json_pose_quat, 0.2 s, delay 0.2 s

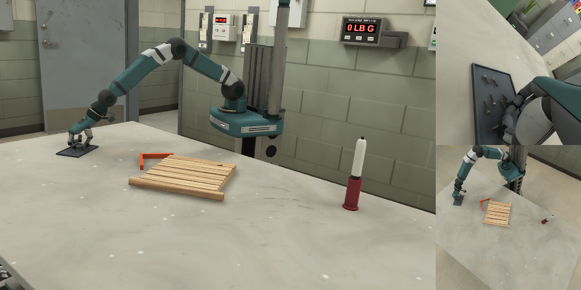R 760 39 -1, 3 -7 -100, 99 13 2, 0, tips 18 40 106, 19 53 107, 7 44 65. Base. Camera 905 1599 501, -42 -86 -29, -90 42 6
{"arm": {"position": [0.760, 0.039, -0.001], "rotation": [0.033, 0.660, 0.750, -0.015], "gripper": 0.000, "thumb": [0.018, 0.040, 0.106], "index": [0.019, 0.053, 0.107], "middle": [0.007, 0.044, 0.065]}, "base": [0.000, 0.000, 0.000]}

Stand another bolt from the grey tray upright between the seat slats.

{"arm": {"position": [0.760, 0.038, 0.004], "rotation": [0.032, 0.660, 0.750, -0.017], "thumb": [0.018, 0.044, 0.104], "index": [0.019, 0.050, 0.106], "middle": [0.007, 0.045, 0.063]}}
